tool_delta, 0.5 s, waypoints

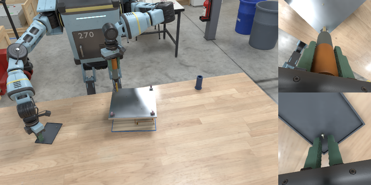R -571 911 778, 0 100 -1, 79 0 -61, 13. L -161 642 1038, 0 100 0, -84 0 -54, 34. Base. Camera 927, -2 62 78, 100 4 0

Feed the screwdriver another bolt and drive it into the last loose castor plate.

R499500503500500500487 L500500477500500500467 B500500500
